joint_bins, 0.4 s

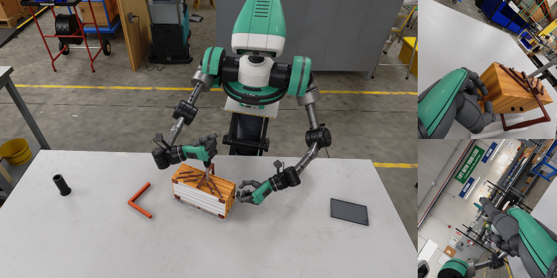R joints 77 12 -25 40 135 -100 17, 559 -64 384, -83 51 22, 55 83 13, 0, tips 67 95 80, 22 33 68, 5 30 59, -11 28 54, -27 34 66. L joints 40 28 -28 87 85 -52 34, 582 29 114, -21 -91 -35, -97 16 17, 5, tips 18 -33 106, 18 -61 108, 7 -44 74, -10 -40 66, -21 -39 59. Torso joints 204. Base. Camera 1273 101 1053, -70 -19 -69, -26 97 -1

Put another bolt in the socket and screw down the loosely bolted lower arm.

128 128 128 125 127 126 126 0 128 128 128 128 128 128 128 128 128 128 128 128 128 128 128 128 128 128 128 128 128 128 12 128 128 128 128 128 128 128 128 128 128 128 128 128 128 128 128 128 128 128
